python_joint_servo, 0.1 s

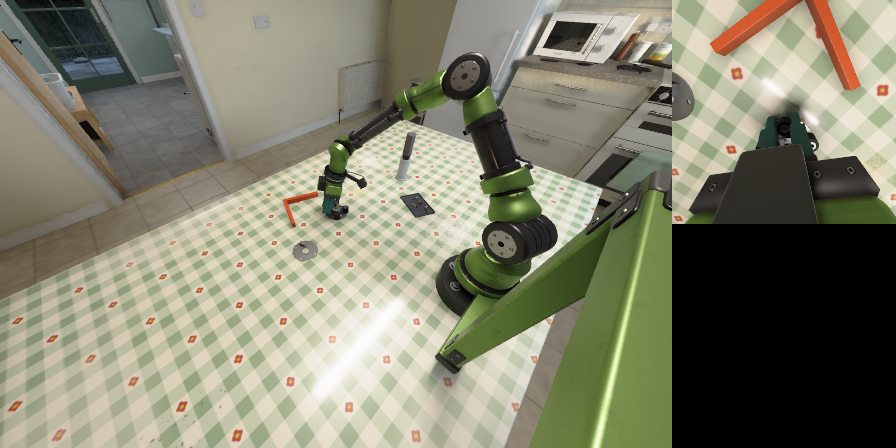R joints 21 43 35 98 -36 43 -37, 476 74 26, 14 16 -98, 76 -66 0, 20. Camera 38 445 547, 50 -47 -73, -69 -73 0
arm.servo_j([0.364, 0.755, 0.613, 1.717, -0.624, 0.751, -0.647])
arm.gripper.move(0.020)

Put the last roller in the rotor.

arm.servo_j([0.363, 0.760, 0.610, 1.718, -0.625, 0.743, -0.644])
arm.gripper.move(0.000)
